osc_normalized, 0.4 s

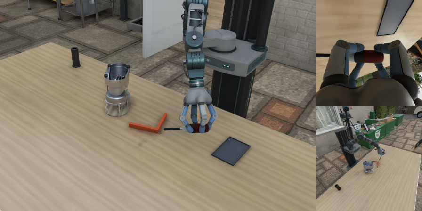R 681 243 92, 37 38 -85, 57 63 53, 47, tips 0 -32 156, 31 0 156, 0 34 156, -33 0 156. Base. Camera 1651 741 888, -68 -49 -54, -60 80 3

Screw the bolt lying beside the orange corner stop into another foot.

[0.020, 0.005, -0.077, 0.026, -0.088, -0.056, 0.59, 0.000, 0.000, 0.000, 0.000, 0.000, 0.000, 0.000, 0.000, 0.000, 0.000, 0.000, 0.000, 0.000, 0.000, 0.000]
